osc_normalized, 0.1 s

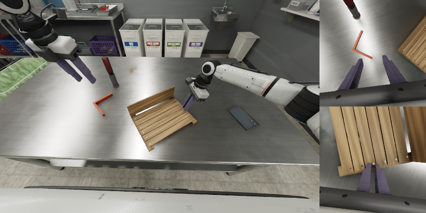R 549 -140 36, -5 25 -97, 97 24 1, 11. L 514 329 255, 20 -4 -98, -17 -98 1, 56. Base. Head 2 51. Camera 146 2 532, 63 2 -78, 3 -100 0

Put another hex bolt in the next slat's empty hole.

[-0.013, -0.046, 0.046, -0.060, -0.015, 0.000, 0.83, 0.000, 0.000, 0.000, 0.000, 0.000, 0.000, 0.12, 0.000, 0.000, 0.000, 0.000, 0.000]
